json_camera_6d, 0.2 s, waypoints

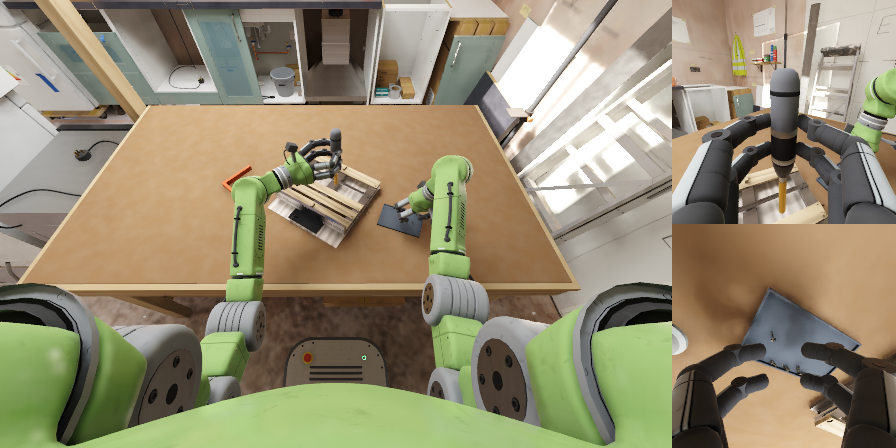R 256 -30 796, -11 38 92, -98 13 -16, 34, tips 18 -25 131, 18 25 131, -18 25 131, -18 -25 131. L -5 -201 657, 82 -49 30, 57 70 -43, 23, tips 18 20 145, 18 -19 145, -18 -19 146, -18 20 146. Base. Head 0 58. Camera 1454, 0 -53 -85
{"right": {"position": [0.256, -0.030, 0.796], "rotation": [0.178, 0.917, -0.357, -0.978, 0.126, -0.165], "gripper": 0.034, "thumb": [0.018, -0.025, 0.131], "index": [0.018, 0.025, 0.131], "middle": [-0.018, 0.025, 0.131], "ring": [-0.018, -0.025, 0.131]}, "left": {"position": [-0.005, -0.201, 0.657], "rotation": [-0.003, -0.525, -0.851, 0.574, 0.696, -0.431], "gripper": 0.023, "thumb": [0.018, 0.020, 0.145], "index": [0.018, -0.019, 0.145], "middle": [-0.018, -0.019, 0.146], "ring": [-0.018, 0.020, 0.146]}, "base": [0.000, 0.000, 0.000], "head": [0.000, 1.011]}

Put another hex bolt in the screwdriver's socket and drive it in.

{"right": {"position": [0.262, -0.022, 0.791], "rotation": [0.236, 0.841, -0.487, -0.971, 0.183, -0.154], "gripper": 0.026, "thumb": [0.018, -0.022, 0.129], "index": [0.018, 0.020, 0.129], "middle": [-0.018, 0.020, 0.129], "ring": [-0.018, -0.020, 0.129]}, "left": {"position": [-0.005, -0.202, 0.657], "rotation": [-0.004, -0.525, -0.851, 0.574, 0.696, -0.432], "gripper": 0.009, "thumb": [0.019, -0.010, 0.129], "index": [0.018, 0.024, 0.119], "middle": [-0.018, 0.023, 0.119], "ring": [-0.018, -0.023, 0.121]}, "base": [-0.001, 0.000, 0.001], "head": [0.000, 1.011]}
